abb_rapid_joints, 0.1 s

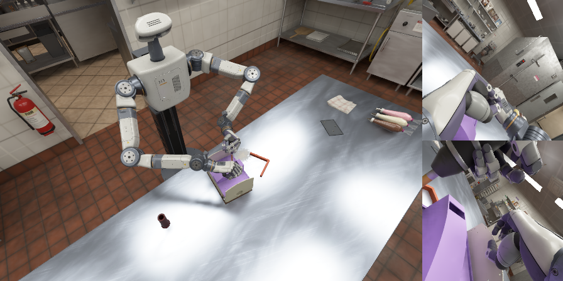R joints 49 28 -66 84 25 -17 9, 681 -5 162, 61 22 -76, 40 74 54, 4, tips 18 34 106, 18 61 108, 7 43 74, -10 40 66, -21 39 60. L joints 76 39 -118 109 -49 -60 -145, 574 24 260, 42 -91 2, -91 -42 -5, 0, tips 19 -30 123, 22 -41 122, 5 -41 122, -10 -38 75, -22 -37 73. Torso joints 738. Base. Camera 1061 -404 1075, -55 37 -75, 62 78 -7
T_ROB_R: MoveAbsJ [48.9,27.6,-65.8,83.9,24.9,-16.8,8.6], vmax, fine, tool0;
T_ROB_R: g_MoveTo 3.6;
T_ROB_R: Set_thumb [17.6,33.5,106.3];
T_ROB_R: Set_index [17.9,60.8,108.1];
T_ROB_R: Set_middle [6.7,43.5,74.0];
T_ROB_R: Set_ring [-9.8,40.0,66.1];
T_ROB_R: Set_little [-21.0,39.0,59.5];
T_ROB_L: MoveAbsJ [75.8,38.6,-118.1,109.4,-49.4,-59.7,-144.7], vmax, fine, tool0;
T_ROB_L: g_MoveTo 0.0;
T_ROB_L: Set_thumb [18.7,-29.6,122.6];
T_ROB_L: Set_index [22.4,-40.9,122.2];
T_ROB_L: Set_middle [5.2,-40.6,121.9];
T_ROB_L: Set_ring [-9.9,-38.5,74.5];
T_ROB_L: Set_little [-21.8,-36.9,72.9];
Set_torso [737.8];
Set_base [0.0,0.0,0.0];

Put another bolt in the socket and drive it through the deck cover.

T_ROB_R: MoveAbsJ [48.8,27.6,-65.8,84.0,24.8,-16.9,8.6], vmax, fine, tool0;
T_ROB_R: g_MoveTo 3.3;
T_ROB_R: Set_thumb [17.5,33.7,106.6];
T_ROB_R: Set_index [18.4,60.1,107.9];
T_ROB_R: Set_middle [6.6,43.5,74.2];
T_ROB_R: Set_ring [-10.0,40.1,66.1];
T_ROB_R: Set_little [-20.8,38.9,59.6];
T_ROB_L: MoveAbsJ [75.9,38.6,-118.2,109.5,-49.1,-59.6,-145.0], vmax, fine, tool0;
T_ROB_L: Set_thumb [20.0,-33.0,122.8];
T_ROB_L: Set_index [20.5,-37.6,120.5];
T_ROB_L: Set_middle [5.2,-40.6,122.0];
T_ROB_L: Set_ring [-10.0,-39.8,66.2];
T_ROB_L: Set_little [-21.5,-39.5,59.7];
